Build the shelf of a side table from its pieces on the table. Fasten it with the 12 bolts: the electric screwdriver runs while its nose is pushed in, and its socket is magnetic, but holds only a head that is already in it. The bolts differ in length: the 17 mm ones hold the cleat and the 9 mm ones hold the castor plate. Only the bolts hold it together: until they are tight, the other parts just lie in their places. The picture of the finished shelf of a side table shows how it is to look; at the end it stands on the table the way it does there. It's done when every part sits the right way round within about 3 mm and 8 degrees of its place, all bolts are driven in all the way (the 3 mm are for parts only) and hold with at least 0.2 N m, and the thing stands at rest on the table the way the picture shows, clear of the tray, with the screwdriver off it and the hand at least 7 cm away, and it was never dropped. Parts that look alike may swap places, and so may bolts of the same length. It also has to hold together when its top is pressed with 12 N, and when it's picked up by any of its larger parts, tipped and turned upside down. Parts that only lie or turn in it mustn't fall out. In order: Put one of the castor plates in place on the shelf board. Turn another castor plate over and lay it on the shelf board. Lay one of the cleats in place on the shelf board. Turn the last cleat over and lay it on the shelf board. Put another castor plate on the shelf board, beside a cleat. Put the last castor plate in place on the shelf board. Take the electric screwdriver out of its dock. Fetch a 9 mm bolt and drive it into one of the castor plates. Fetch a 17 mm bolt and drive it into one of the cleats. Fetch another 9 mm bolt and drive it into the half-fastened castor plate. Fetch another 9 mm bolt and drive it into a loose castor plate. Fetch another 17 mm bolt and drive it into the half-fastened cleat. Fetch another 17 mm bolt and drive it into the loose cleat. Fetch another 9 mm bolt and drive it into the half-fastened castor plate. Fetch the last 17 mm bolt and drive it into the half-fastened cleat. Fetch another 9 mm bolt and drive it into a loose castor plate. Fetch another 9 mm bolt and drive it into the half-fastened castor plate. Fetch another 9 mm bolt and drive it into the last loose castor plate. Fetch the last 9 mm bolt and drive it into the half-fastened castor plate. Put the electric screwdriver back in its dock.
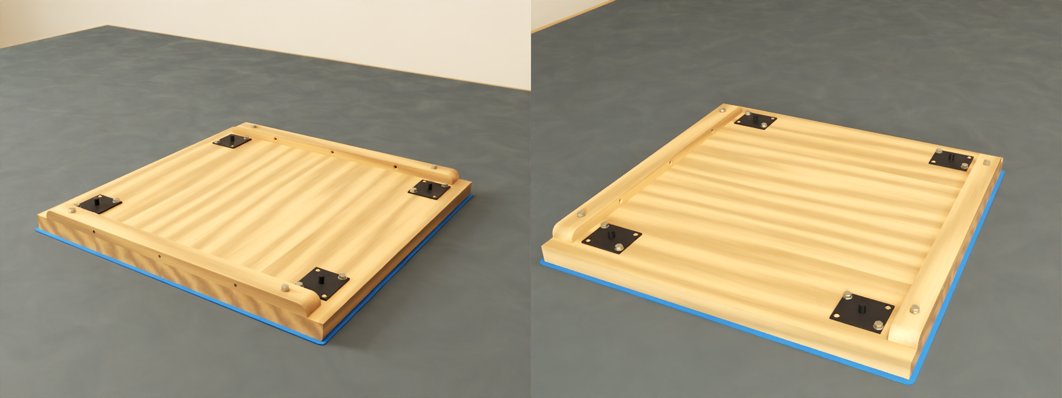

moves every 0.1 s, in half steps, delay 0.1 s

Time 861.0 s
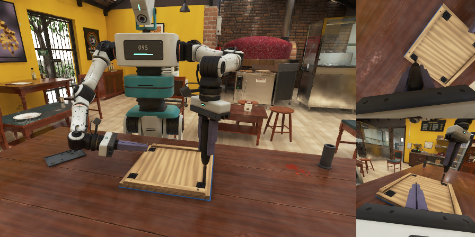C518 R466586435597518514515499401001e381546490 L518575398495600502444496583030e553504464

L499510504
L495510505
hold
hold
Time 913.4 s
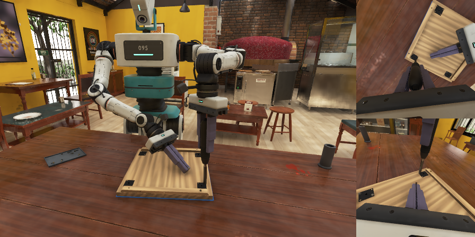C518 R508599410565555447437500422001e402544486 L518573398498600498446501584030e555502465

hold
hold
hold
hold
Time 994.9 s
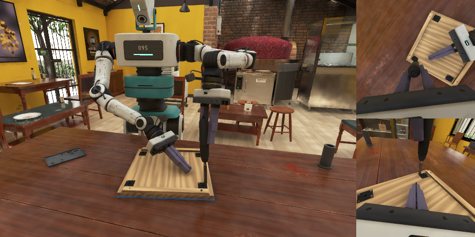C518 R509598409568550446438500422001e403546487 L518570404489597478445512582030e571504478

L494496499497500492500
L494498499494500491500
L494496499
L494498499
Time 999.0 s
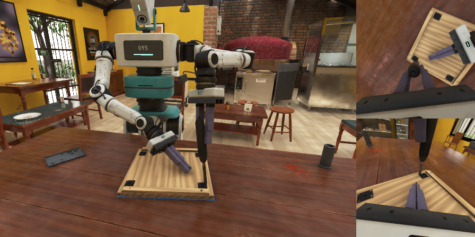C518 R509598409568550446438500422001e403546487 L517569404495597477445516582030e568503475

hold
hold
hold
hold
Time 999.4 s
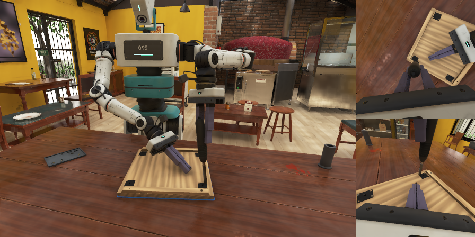C518 R509598409568550446438500422001e403546487 L517569404495597478445516582030e568503475

hold
hold
hold
hold
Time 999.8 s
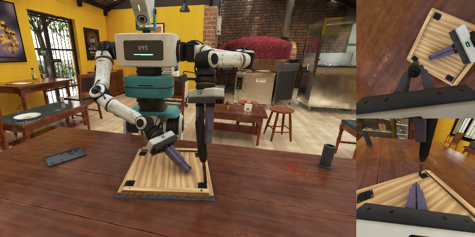C518 R509598409568550446438500422001e403546487 L517569404495597478445516582030e568503475

hold
hold
hold
hold
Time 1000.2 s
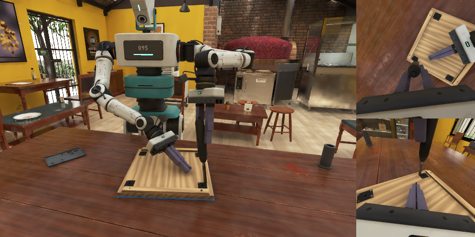C518 R509598409568550446438500422001e403546487 L517569404494597478446516582030e568503475

hold
hold
hold
hold
hold
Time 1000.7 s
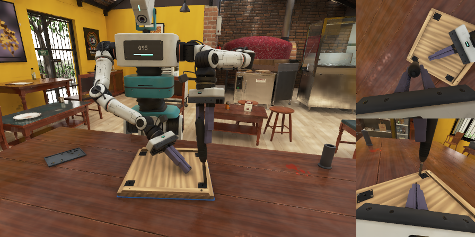C518 R509598409568550446438500422001e403546487 L517569404494597478446516582030e568503475

hold
hold
hold
L499502496496500499514
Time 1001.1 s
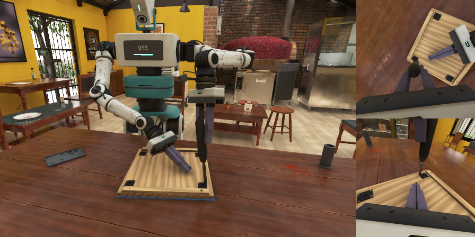C518 R509598409568550446438500422001e403546487 L517569404494597478446515582030e568503475

L501500496496500499506
hold
hold
hold
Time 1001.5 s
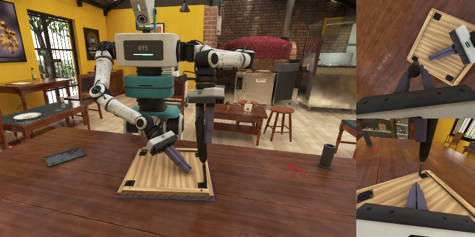C518 R509598409568550446438500422001e403546487 L517569403495597477445516582037e568503475

L496504503
hold
hold
hold
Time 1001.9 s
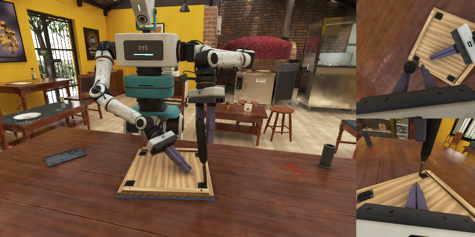C518 R509598410567550446438500422001e403546487 L517569403496597475445518582037e568503475

L496504501502502502500
L494504501502502502525
hold
hold
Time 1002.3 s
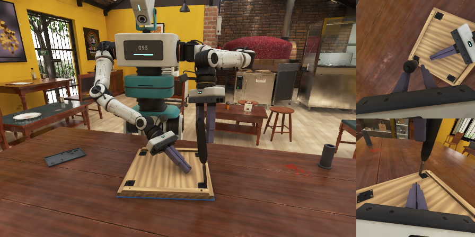C518 R509598410567550446438500422001e403546487 L517569403496597475445518582037e568503475

hold
hold
L498504500
hold
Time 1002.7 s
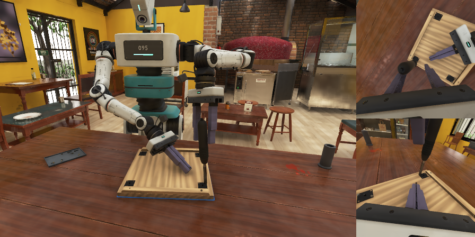C518 R509598410568550446438500422001e403546487 L516569403495597476446518582062e568503475

hold
hold
hold
hold
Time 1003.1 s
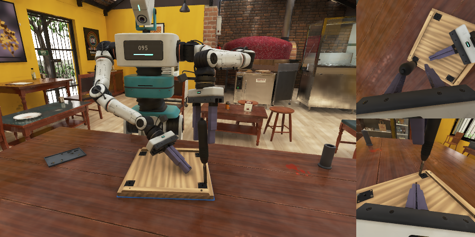C518 R509598410568550446438500422001e403546487 L516569403495597476446518582062e569503475

hold
hold
hold
hold
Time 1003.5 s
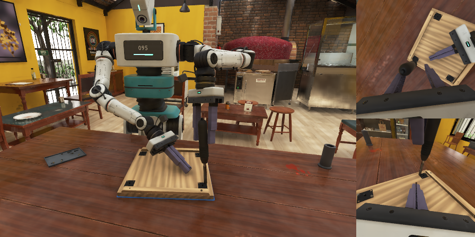C518 R509598410568550446438500422001e403546487 L517569404495597476446518582062e569503475

hold
hold
hold
hold
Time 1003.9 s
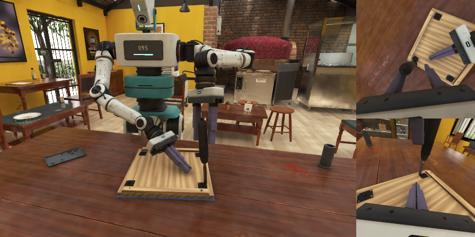C518 R509598410568550446438500422001e403546487 L517569404495597476446518582062e569503475

hold
hold
hold
hold
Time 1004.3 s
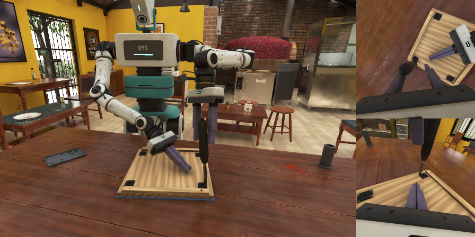C518 R509598410568550446438500422001e403546487 L516569404495597476446518582062e569503475

hold
hold
hold
hold
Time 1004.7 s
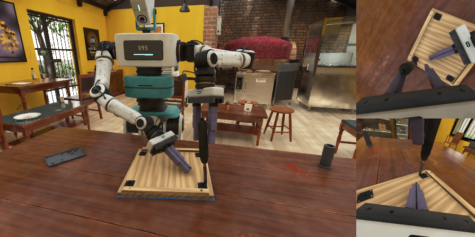C518 R509598410568550446438500422001e403546487 L516569404495597476446518582062e569503475

hold
hold
hold
hold
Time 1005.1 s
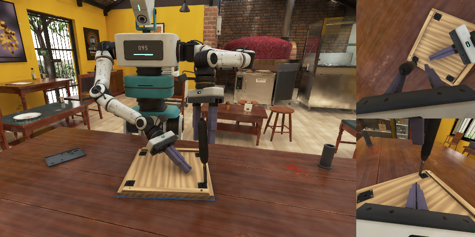C518 R509598410568550446438500422001e403546487 L516569404495597476446518582062e569503475

hold
hold
hold
hold
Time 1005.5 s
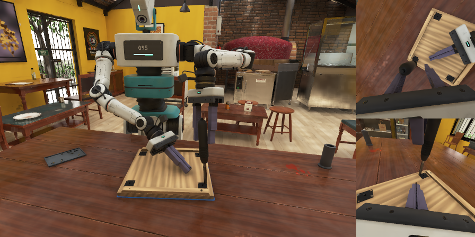C518 R509598410568550446438500422001e403546487 L517569404495597476446518582062e569503475

hold
hold
hold
hold
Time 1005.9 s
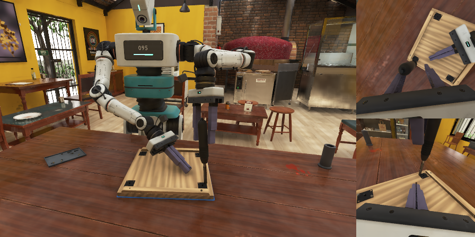C518 R509598410568550446438500422001e403546487 L516569404495597476446518582062e569503475

hold
hold
hold
hold
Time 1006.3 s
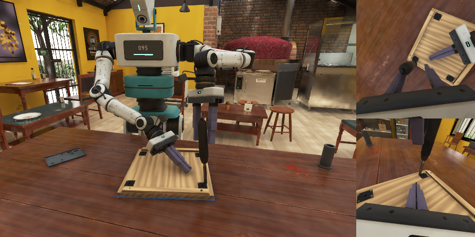C518 R509598410568550446438500422001e403546487 L517569404495597476446518582062e569503475

hold
hold
hold
hold
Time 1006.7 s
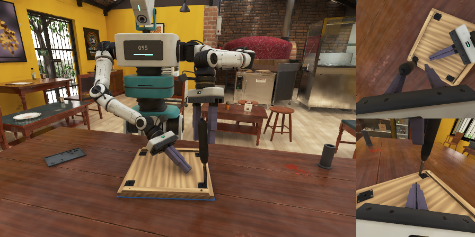C518 R509598410568550446438500422001e403546487 L516569404495597476446518582062e569503475

hold
hold
hold
hold
